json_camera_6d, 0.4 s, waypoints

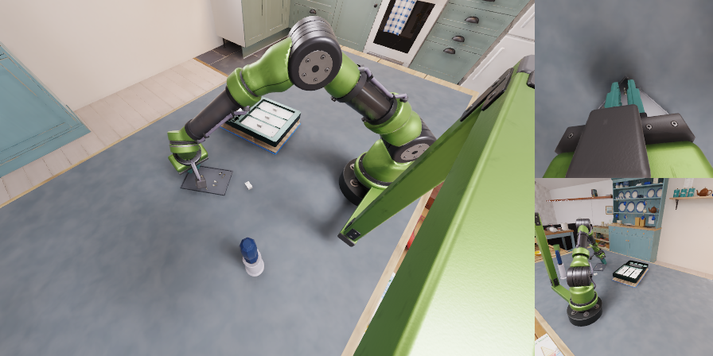R -250 -37 635, -28 21 94, 77 -54 35, 16. Camera 533, 0 -55 -84
{"arm": {"position": [-0.250, -0.037, 0.635], "rotation": [-0.578, -0.816, 0.012, 0.767, -0.537, 0.352], "gripper": 0.016}}

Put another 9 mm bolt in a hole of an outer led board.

{"arm": {"position": [-0.250, -0.037, 0.635], "rotation": [-0.578, -0.816, 0.013, 0.766, -0.537, 0.352], "gripper": 0.006}}
